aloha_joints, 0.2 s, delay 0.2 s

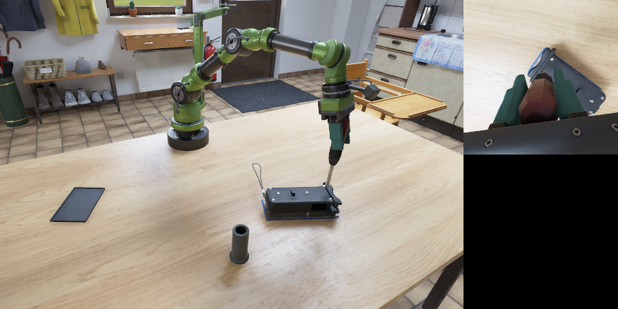R joints 18 44 -17 49 -10 84 148, 551 -259 228, 27 -12 -96, -40 -92 0, 34. Camera 453 -982 584, -22 83 -52, 96 28 3
[0.310, 0.774, -0.300, 0.853, -0.182, 1.474, 2.584, 0.36]

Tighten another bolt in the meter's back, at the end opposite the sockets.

[0.238, 0.671, -0.315, 1.056, -0.162, 1.349, 2.675, 0.00]
